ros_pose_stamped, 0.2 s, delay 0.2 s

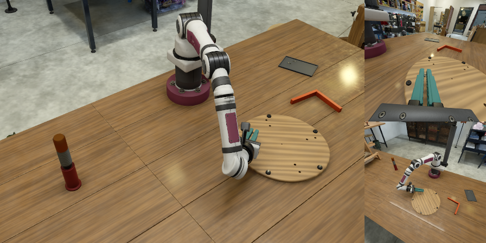R 355 -5 56, -47 83 -31, 87 49 1, 6. Camera 895 -709 867, -59 45 -67, 60 80 1
pose: {position: {x: 0.3553, y: -0.0055, z: 0.0562}, orientation: {x: -0.405, y: -0.701, z: -0.298, w: 0.506}}
gripper: {position: 0.0061}

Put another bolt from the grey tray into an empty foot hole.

pose: {position: {x: 0.3523, y: -0.0095, z: 0.0471}, orientation: {x: -0.403, y: -0.697, z: -0.298, w: 0.513}}
gripper: {position: 0.0036}
